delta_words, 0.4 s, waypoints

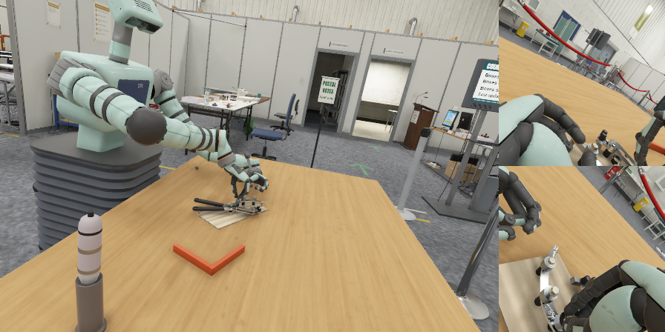R 17 397 901, -1 100 1, 94 1 -35, 0, tips 13 32 104, 20 44 105, 5 45 104. L 69 396 982, -45 18 -88, -89 0 45, 5, tips 15 -27 91, 15 -52 92, 6 -36 62. Base. Camera 449, 4 30 95, 99 -14 0

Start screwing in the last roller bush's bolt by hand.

R away 2 tipnear 1 cw 16t499500500i499500500m500500500 L right 0 open 1t500500500i500500500m500500500 B500501500
